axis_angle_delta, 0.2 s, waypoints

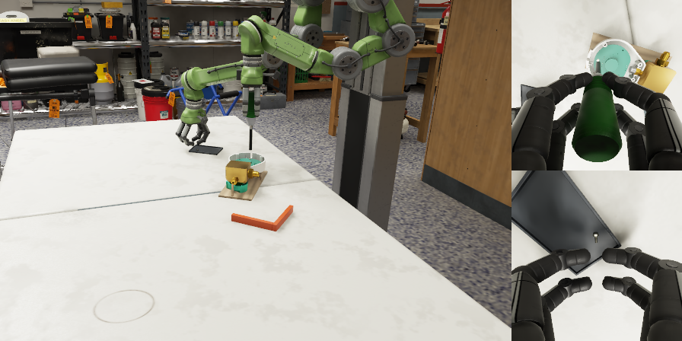R 538 -194 782, 2 -8 -100, 95 30 -1, 11, tips 18 -14 130, 18 14 130, -18 14 131, -18 -14 130. L 417 103 975, 1 0 -100, 34 94 0, 10, tips 20 13 144, 18 -13 146, -18 -4 144, -18 7 146. Base. Camera 950 1489 1355, -35 -86 -37, -93 36 3

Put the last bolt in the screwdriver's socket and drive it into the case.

right position: -0.2 0.1 -0.3; rotation: 0.01 0.12 0.99 0.5; thumb: 0.0 0.1 0.0; index: 0.0 0.0 0.0; middle: 0.0 0.0 0.0; ring: 0.0 0.0 0.0
left position: 0.0 0.0 0.1; rotation: 0.30 0.95 0.08 0.1; gripper: 0.0; thumb: -0.1 -1.4 -0.7; index: 0.2 2.7 -1.5; middle: 0.2 2.1 -1.3; ring: 0.2 -2.6 -1.5
base: 0.0 0.0 0.0
